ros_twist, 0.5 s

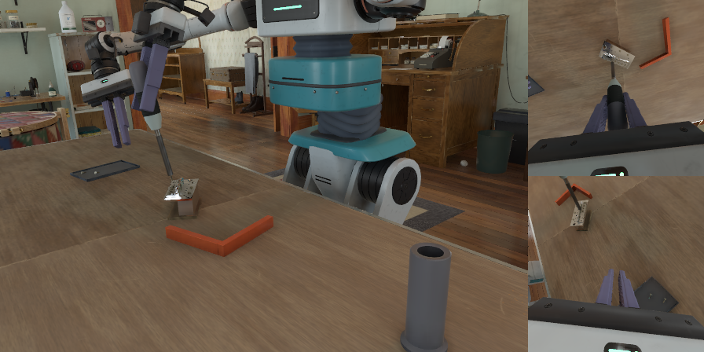R 498 -222 94, 10 52 -85, 78 -57 -26, 13. L 529 38 211, 38 9 -92, 1 100 10, 34. Base. Camera 829 835 323, -55 -78 -30, -81 59 -5

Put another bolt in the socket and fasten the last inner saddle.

right_twist: {linear: {x: 0.062, y: -0.130, z: -0.068}, angular: {x: -0.74, y: 0.30, z: -0.46}}
right_gripper: {position: 0.013}
left_twist: {linear: {x: 0.000, y: -0.001, z: -0.001}, angular: {x: 0.00, y: 0.00, z: 0.00}}
left_gripper: {position: 0.000}
cmd_vel: {linear: {x: 0.000, y: 0.000}, angular: {z: 0.000}}
